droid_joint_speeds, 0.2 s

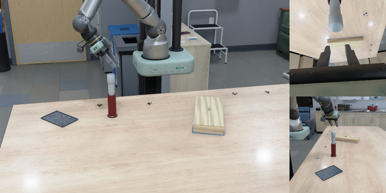R joints 72 39 36 91 16 71 64, 469 -282 255, 23 59 -78, -93 36 0, 36. Torso joints 516. Base. Camera 2038 -454 771, -90 18 -39, 19 98 0

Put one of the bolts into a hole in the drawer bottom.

[0.30, 0.15, -0.15, -0.20, 0.31, 0.05, 0.03, 0.67, -0.001, 0.000, 0.000, 0.00]
